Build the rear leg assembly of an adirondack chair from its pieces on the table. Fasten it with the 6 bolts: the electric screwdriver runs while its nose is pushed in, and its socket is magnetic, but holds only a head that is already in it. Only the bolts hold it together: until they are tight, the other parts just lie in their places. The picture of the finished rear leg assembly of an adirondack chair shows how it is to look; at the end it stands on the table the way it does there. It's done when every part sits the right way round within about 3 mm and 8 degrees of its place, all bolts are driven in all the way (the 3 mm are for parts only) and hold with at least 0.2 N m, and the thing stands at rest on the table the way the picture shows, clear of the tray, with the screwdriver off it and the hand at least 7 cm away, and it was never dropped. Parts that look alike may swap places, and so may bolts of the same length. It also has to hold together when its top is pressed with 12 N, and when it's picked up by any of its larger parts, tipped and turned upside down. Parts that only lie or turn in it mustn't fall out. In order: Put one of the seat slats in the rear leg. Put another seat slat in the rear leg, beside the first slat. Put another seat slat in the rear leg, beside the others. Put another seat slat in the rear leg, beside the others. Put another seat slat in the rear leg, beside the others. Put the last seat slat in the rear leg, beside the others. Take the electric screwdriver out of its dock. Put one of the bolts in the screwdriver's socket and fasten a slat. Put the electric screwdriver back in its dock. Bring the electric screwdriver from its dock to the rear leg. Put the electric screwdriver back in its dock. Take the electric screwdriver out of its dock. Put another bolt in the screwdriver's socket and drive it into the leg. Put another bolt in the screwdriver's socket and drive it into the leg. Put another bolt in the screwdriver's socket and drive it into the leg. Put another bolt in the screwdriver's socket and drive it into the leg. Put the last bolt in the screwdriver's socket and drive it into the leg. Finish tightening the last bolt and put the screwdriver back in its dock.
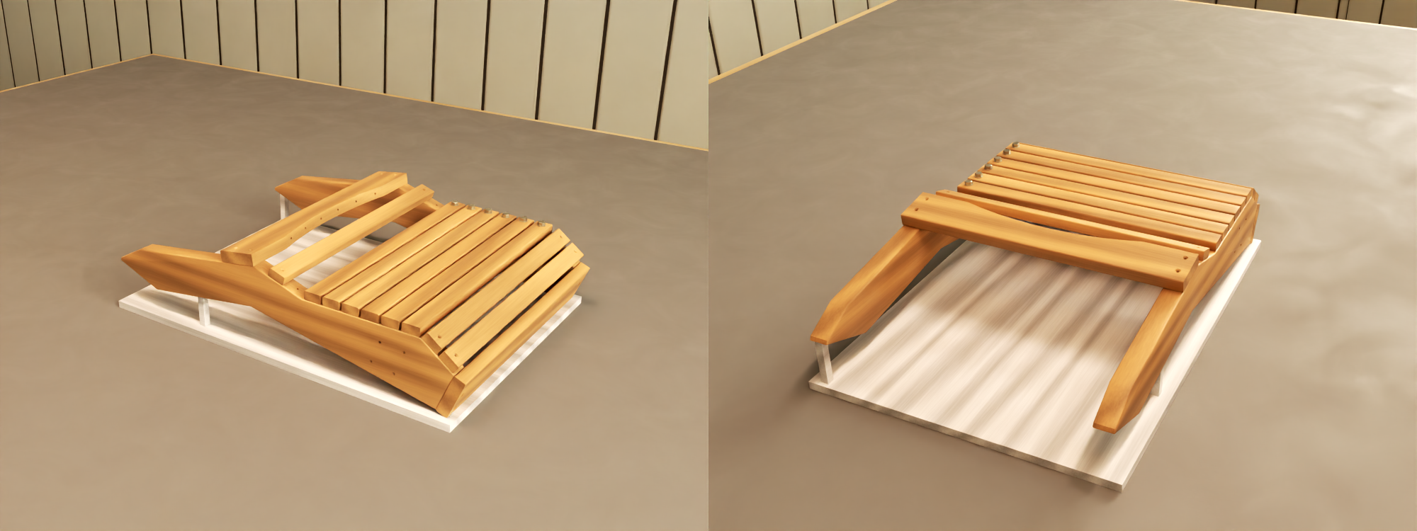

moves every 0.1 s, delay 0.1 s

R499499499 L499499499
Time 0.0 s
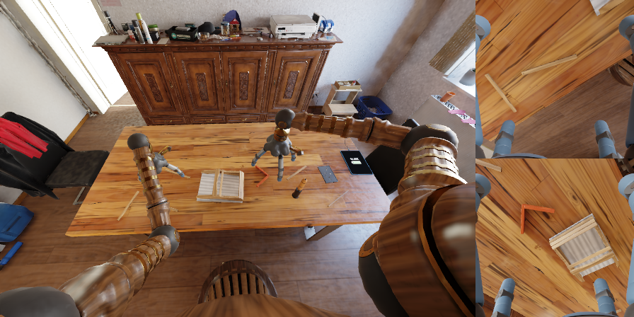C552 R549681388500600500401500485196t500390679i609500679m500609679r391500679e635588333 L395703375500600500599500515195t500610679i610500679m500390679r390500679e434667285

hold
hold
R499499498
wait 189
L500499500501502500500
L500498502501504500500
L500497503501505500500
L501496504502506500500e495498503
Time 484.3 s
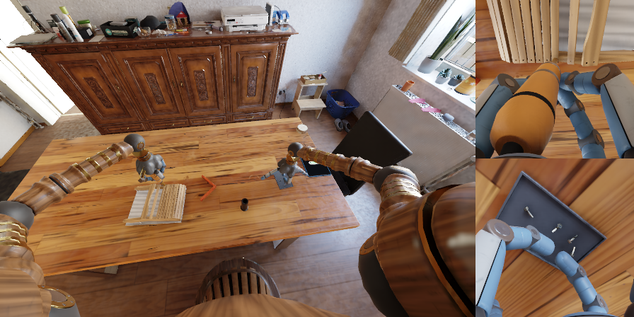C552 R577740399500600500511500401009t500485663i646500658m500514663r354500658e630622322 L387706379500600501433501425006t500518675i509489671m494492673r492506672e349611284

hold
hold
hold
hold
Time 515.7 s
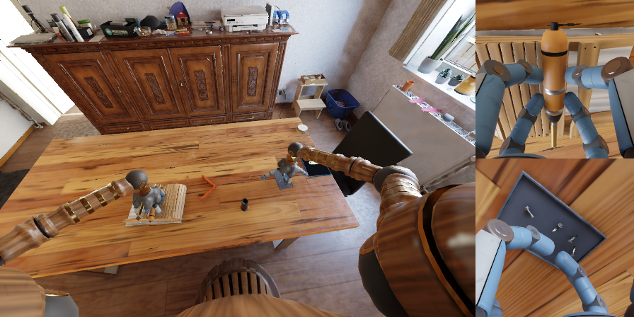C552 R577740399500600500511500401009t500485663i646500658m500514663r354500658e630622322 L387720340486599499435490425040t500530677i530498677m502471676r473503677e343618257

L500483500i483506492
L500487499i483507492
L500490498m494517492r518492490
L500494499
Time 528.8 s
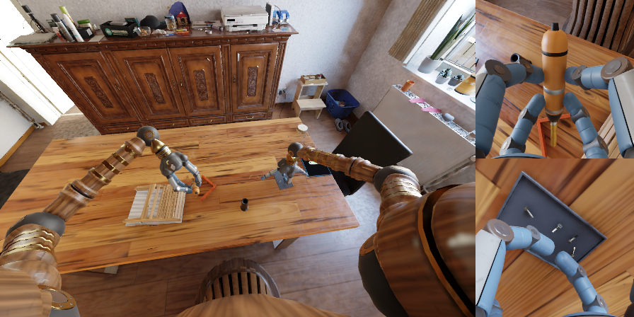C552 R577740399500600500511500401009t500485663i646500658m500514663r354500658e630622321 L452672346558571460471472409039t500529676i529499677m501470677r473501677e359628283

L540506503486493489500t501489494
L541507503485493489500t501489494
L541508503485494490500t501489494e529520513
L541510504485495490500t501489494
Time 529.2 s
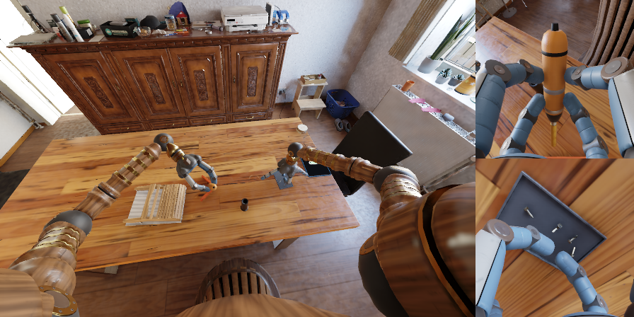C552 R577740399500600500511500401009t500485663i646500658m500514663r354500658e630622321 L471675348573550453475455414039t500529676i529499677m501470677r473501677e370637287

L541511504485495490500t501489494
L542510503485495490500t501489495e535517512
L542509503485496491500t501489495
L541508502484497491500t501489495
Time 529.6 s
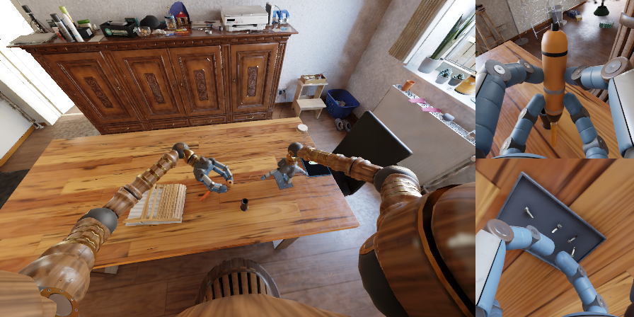C552 R577740398500600500511500401009t500485663i646500658m500514663r354500658e630622321 L490679350581526448472440425039t500529676i529499677m501470677r473501677e384645293

L537509502485497491500t501489494
L530511501488497493500t501489494
L522512501492498495500t501489494e525505510
L515512500495499496500t501489495
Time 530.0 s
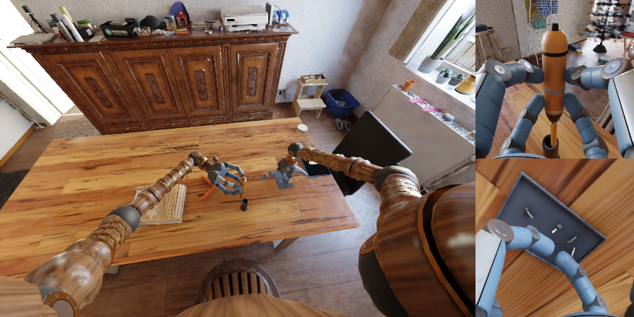C552 R577740398500600500511500401009t500485663i646500658m500514663r354500658e629622321 L505683351585505448466429439039t500529676i529499677m501470677r473501677e400651297

L508512500497499498500t501489495
L503511499t501489495
L500509499t501489494
L499506499t501489494
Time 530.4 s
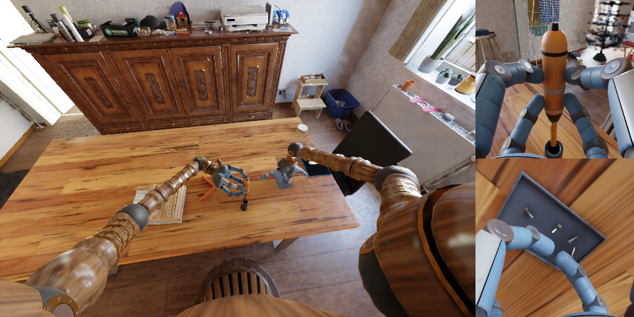C552 R577740398500600500511500401009t500485663i646500658m500514663r354500658e630621321 L509688352585500448465427441039t500529676i529499677m501470677r473501677e406652299

L499503499t501489494
Lt501489494
Lt501489494
Lt501489495
Lt501489495
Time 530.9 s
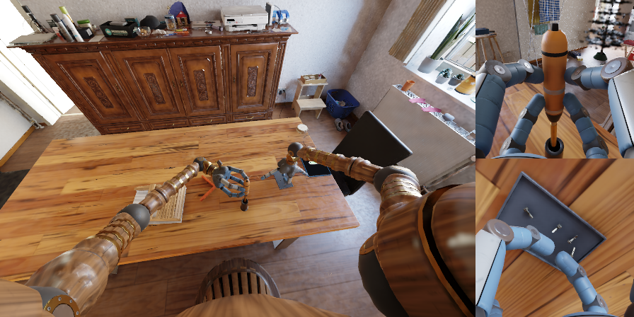C552 R577740398500600500511500401009t500485663i646500658m500514663r354500658e630622321 L509690352586501448465427441039t500529676i529499677m501470677r473501677e407653300

Lt501489495
Lt501489494
Lt501489494
Lt501489494
Lt501489494
Lt501489494
Lt501489494
Lt501489495
Lt501489495
Lt501489494
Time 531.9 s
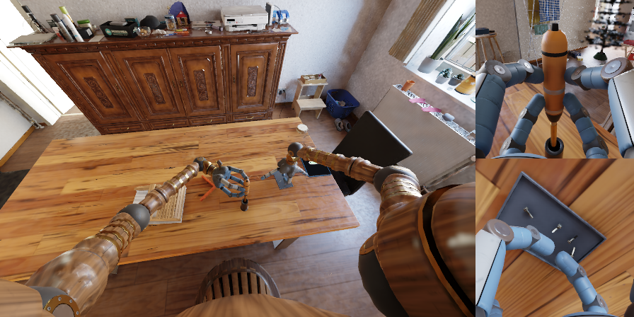C552 R577740398500600500511500401009t500485663i646500658m500514663r354500658e630622321 L509690352586501448465427441039t500529676i529499677m501470677r473501677e407653300

Lt501489494
Lt501489494
Lt501489494
Lt501489494
Lt501489494
Lt501489495
Lt501489495
Lt501489495
Lt501489494
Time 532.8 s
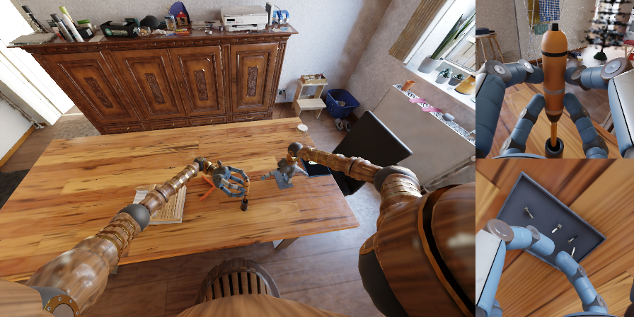C552 R577740398500600500511500401009t500485663i646500658m500514663r354500658e630622321 L509690352586501448465427441039t500529676i529499677m501470677r473501677e407653300

Lt501489494
Lt501489494
Lt501489494
Lt501489494
Lt501489494
Lt501489495
Lt501490495
Lt501490494
Lt501489494
Lt501489494
Lt501489495
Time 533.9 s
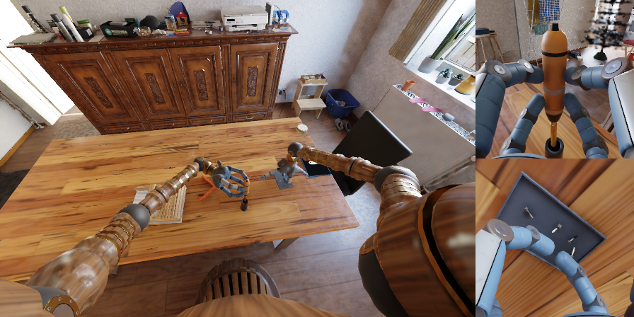C552 R577740398500600500511500401009t500485663i646500658m500514663r354500658e630622321 L509690352586501448465427441039t500529676i529499677m501470677r473501677e407653300

Lt501489495
Lt501490495
Lt501489495
Lt501489495
Lt501489494
Lt501489494
Lt501489494
Lt501490495
Lt501490495
Lt501490495r519487489
Lt501490495
Lt501490495
Lt501490495
L499500497t501490495
L500502496t501490495
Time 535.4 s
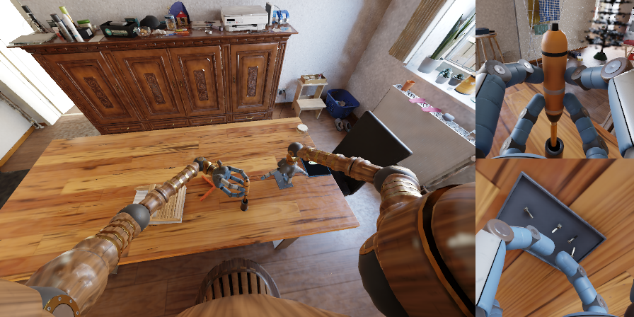C552 R577740398500600500511500401009t500485663i646500658m500514663r354500658e630622321 L509690352586501448465427441039t500529676i529499677m501470677r473501677e407653300

L501506496t501490495
L501510496t501490495
L501514497t501490495
L500517497t501490495e511497510
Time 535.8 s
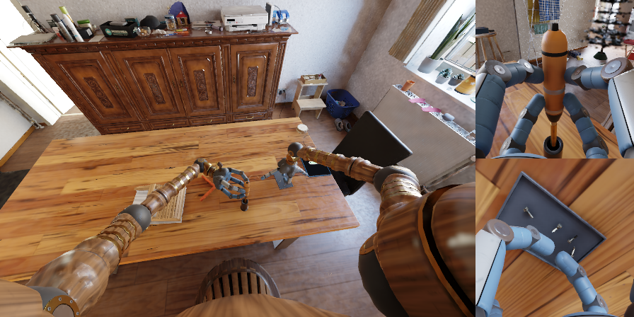C552 R577740398500600500511500401009t500485663i646500658m500514663r354500658e630622321 L509693351586501448465427441039t500529676i529499677m501470677r473501677e409653299

L499518498t501490495
L499517498t501490495
L500517498t501490495
L500517498t501490495
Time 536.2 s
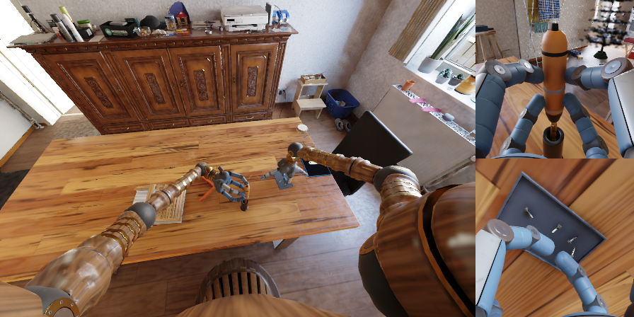C552 R577740398500600500511500401009t500485663i646500658m500514663r354500658e630622321 L509701351586500448465427441039t500529676i529499677m501470677r473501677e413653301

L500513498t501490495m487519490
L499508499t501490495
L499504499t501490495
Lt501490495
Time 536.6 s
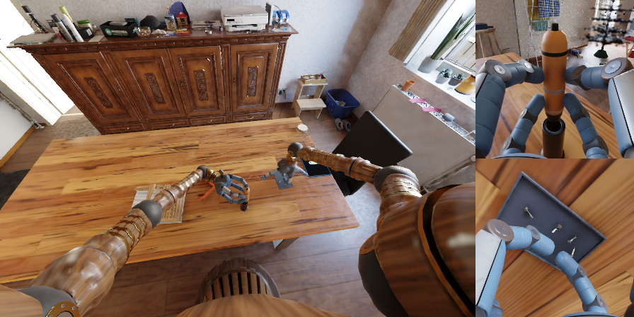C552 R577740398500600500511500401009t500485663i646500658m500514663r354500658e629622321 L510708351586500448465427441039t500529676i529499677m501470677r473501677e418653304

Lt501490495
Lt501490495
Lt501490495
Lt501490495
L499499498t501490495
L499501498t501490495
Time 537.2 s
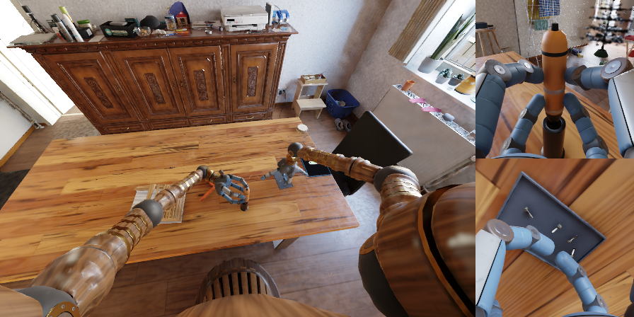C552 R577740398500600500511500401009t500485663i646500658m500514663r354500658e630622321 L510708351586501448465427441039t500529676i529499677m501470677r473501677e418653304

L499502498t501490495
L499502499t501490495
L499503499t501490495
L499503499t501490495
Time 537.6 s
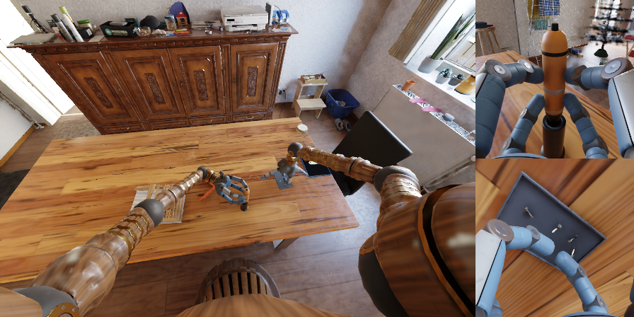C552 R577740398500600500511500401009t500485663i646500658m500514663r354500658e630622321 L510710351586501448465427441039t500529676i529499677m501470677r473501677e420652304

L499498498t501489494m487518490
Lt501488494
Lt501489494
Lt501489494
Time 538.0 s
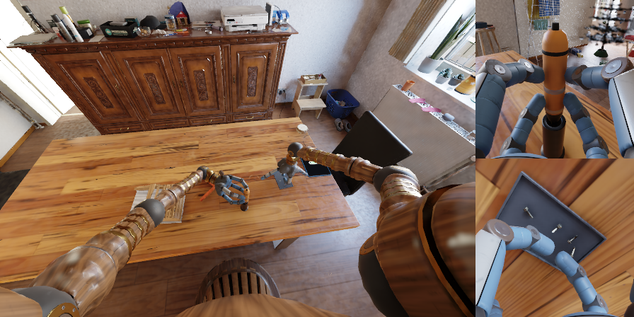C552 R577740398500600500511500401009t500485663i646500658m500514663r354500658e629622321 L509710351585501448465427441039t500530676i529500677m501471677r473502677e420652305

Lt501489494
Lt501489494
Lt501489494
Lt501494497i491504496m495510495r511495495
Lt500499500i499501500m499501500r501499500
Lt500501500i501500500m500499500r499500500
Lt500502500i501501500m499499500r498499500
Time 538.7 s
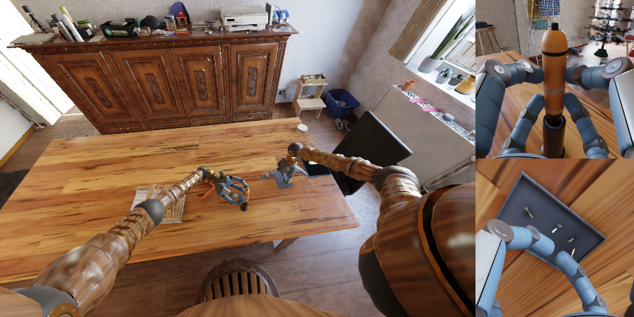C552 R577740398500600500511500401009t500485663i646500658m500514663r354500658e630622321 L509710351586501448465427441040t500530676i530498677m502470677r473502677e420653304

Lt500502500i502502500m499498500r498499500
Lt500503500i503502500m499498500r497499500
Lt500510501i511502500m498490500r487498500
Lt500520502i517501501m498482501r478498501
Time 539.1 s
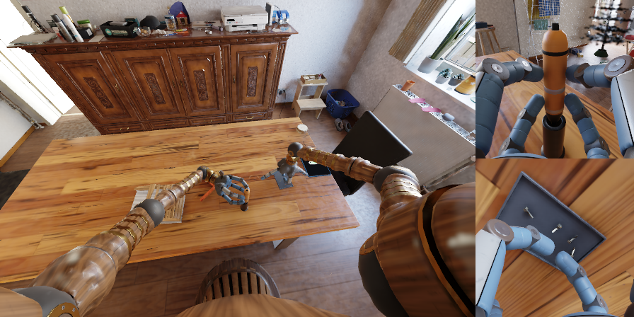C552 R577740398500600500511500401009t500485663i646500658m500514663r354500658e630622321 L509710351586501448465427441047t500534676i533499677m502467677r469502677e420653305

Lt500516502m499485501r483498501
Lt500507501m500491501
Lm500497501
hold
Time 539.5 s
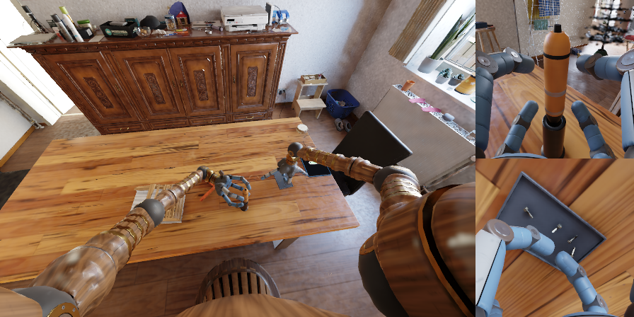C552 R577740398500600500511500401009t500485663i646500658m500514663r354500658e629622321 L509710351586501448465427441080t500550679i549500679m500451679r450500678e420653305

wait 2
L499497499
L498493499
L497487499
L497480498
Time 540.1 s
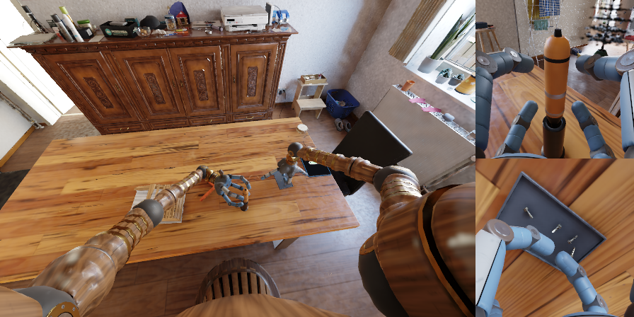C552 R577740398500600500511500401009t500485663i646500658m500514663r354500658e629622321 L509707351586501448465427441080t500550679i549500679m500451679r450500678e417653303

L496475499
L495471500
L495469501e486496499
L495470501
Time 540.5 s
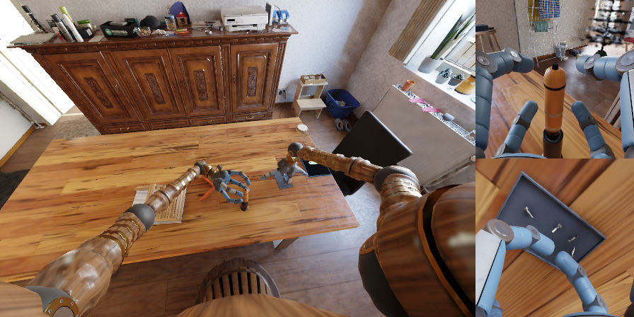C552 R577740399500600500511500401009t500485663i646500658m500514663r354500658e630622321 L508697352586501448465427441080t500550679i549500679m500451679r450500678e411654300

L495470502
L495470501
L495471500e490495502
L495473500
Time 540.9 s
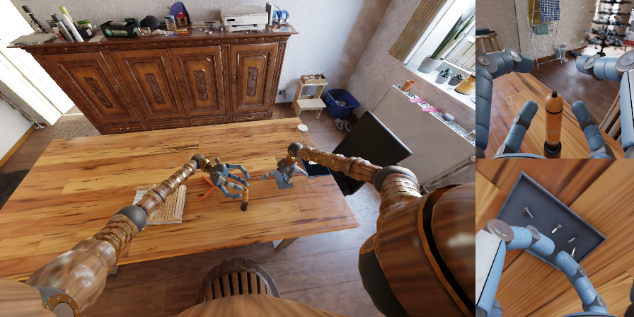C552 R577740398500600500511500401009t500485663i646500658m500514663r354500658e629622321 L506684353586501448465427441080t500550679i549500679m500451679r450500678e405653298

L496477500
L497483500
L498490500
hold
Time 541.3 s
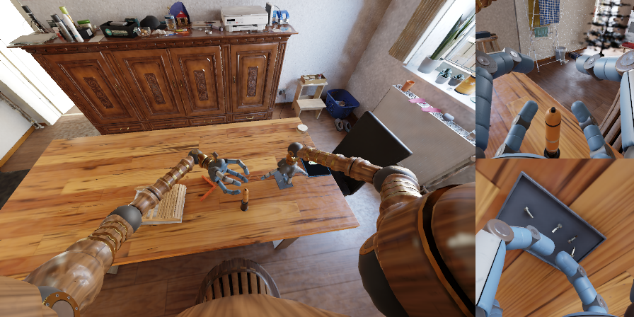C552 R577740399500600500511500401009t500485663i646500658m500514663r354500658e630622321 L505676353586501448465427441080t500550679i549500679m500451679r450500678e401651298

hold
hold
L499499498
hold
hold
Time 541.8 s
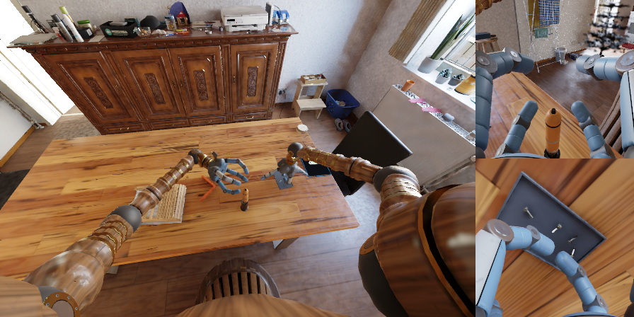C552 R577740398500600500511500401009t500485663i646500658m500514663r354500658e630622321 L505675353586501448465427441080t500550679i549500679m500451679r450500678e401651298

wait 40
R500496499 L500499498502500500500t500496500i496500500m500505500r504500500
R501491498500501500500 L500499498506500501500
R502484498500502500500 L501500498513501503500t500496500i496500500
R504476497500503500500 L501501497520502506500m500503499r502500500e487490507
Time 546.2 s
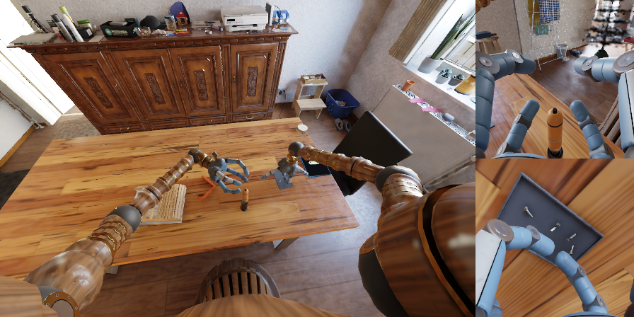C552 R577738398500600500510500400009t500485663i646500658m500514663r354500658e630621321 L505675353585505448466431436072t500546679i546500679m500455679r453500678e400651297

R506467497500504500500 L502500496527504507500t500495499i493500498m500508498r507500498
R507460497500505500500 L502500497534507509500t500492498i488500497m500512496r511500497
R507456495499505500500 L504502496537510511500t500501501i501500501m500498501r500500501e484478514
R509454495499506500500 L505502496537512512500t500504501i505500502
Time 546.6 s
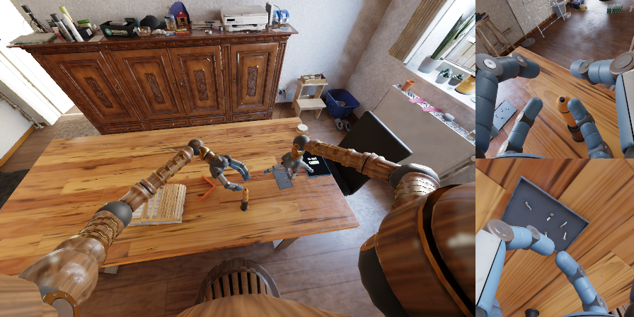C552 R580723397500600501503501400009t500485663i646500658m500514663r354500658e637615318 L507677352578538451466461414057t500540677i538500677m500463676r461500676e394646299

R511454495500508500500 L505501496536515512500r494500502
R514454494499510500500e516478494 L505501496534518513500e495469528
R517454493499512500500 L506501496532521515500
R521454492499515500500 L505502496530523517500
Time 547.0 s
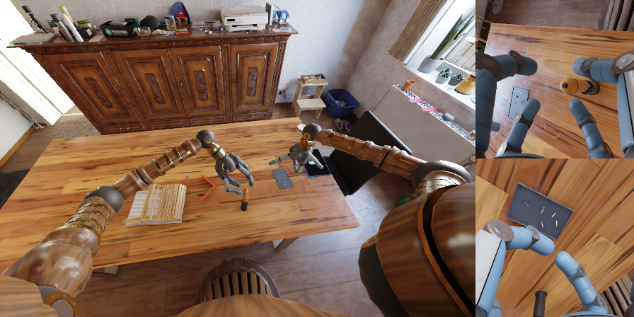C552 R586702395500600501490501401009t500485663i646500658m500514663r354500658e645605314 L508680352556575465447500415069t500545679i544500679m500456679r455500679e389635308

R525455490499518500500 L505502495528524518500
R528458489499519500500e517481482 L506503494525525519500e523459539
R532464487499522500500 L505503494521525519500
R535470485499525500500 L504502496517522517500
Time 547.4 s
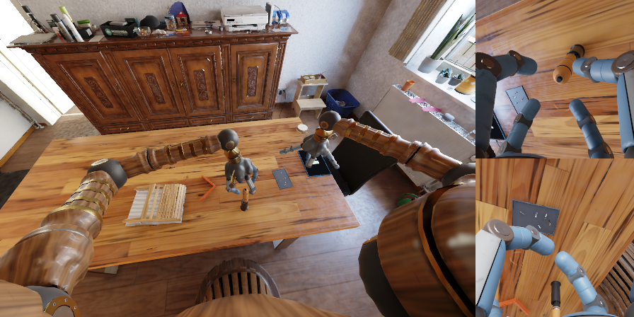C552 R598684391500600501463501407009t500485663i646500658m500514663r354500658e654596306 L510682351522596486418511444070t500545679i544500679m500456679r455500679e394618324

R539476484499527500500 L503501497512517514500
R543482482500529500500e514494471 L502500497508512510500
R546487481500531500500 L501500498504507506500
R546488481499531500500 L499500498502503503500
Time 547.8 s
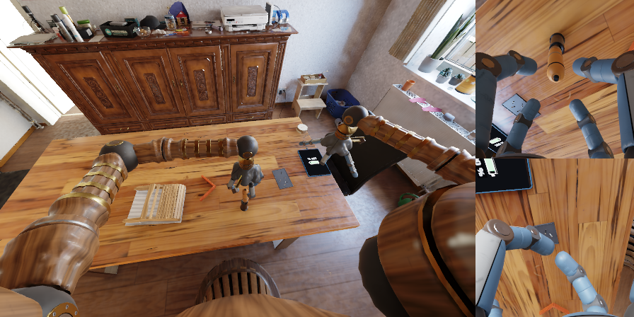C552 R616674384501600501427501432009t500485663i646500658m500514663r354500658e661592292 L510683351502600499406501467070t500545679i544500679m500456679r455500679e405607334

R543488482499528500500
R536490485499524500500e505497479
R528492489500519500500
R519495493500513499500
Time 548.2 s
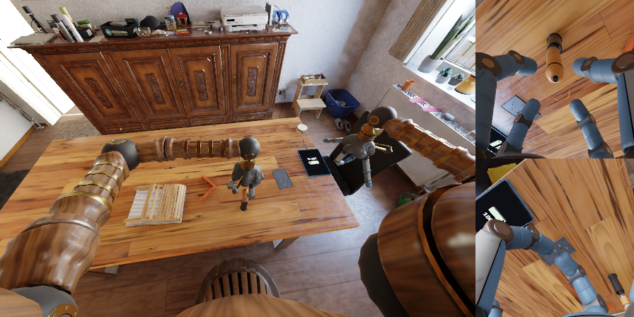C552 R634671378500600501406500467009t500485663i646500658m500514663r354500658e665593279 L510684351500600500405500468070t500545679i544500679m500456679r455500679e407607336

R510497495500508499500
R504497498
hold
hold
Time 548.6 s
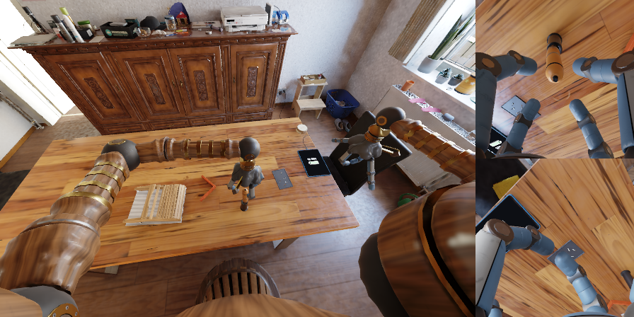C552 R639670377500600501403501477009t500485663i646500658m500514663r354500658e666592275 L510684351500600500405500468070t500545679i544500679m500456679r455500679e407606335

hold
hold
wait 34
L499502500499500500500
L500507501
